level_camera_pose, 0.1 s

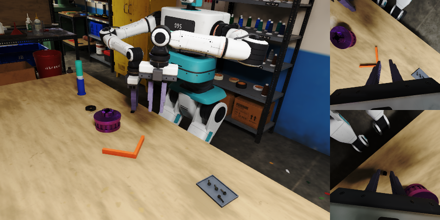R -119 539 1082, 0 100 0, -7 0 -100, 36. L -9 399 790, -2 100 0, 100 2 -7, 30. Base. Camera 1337, 3 46 89, 100 -6 0
R470635521500600500493500400036 L498600448498600500600502493030 B500500500

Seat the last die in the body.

R470635521500600500493500400030
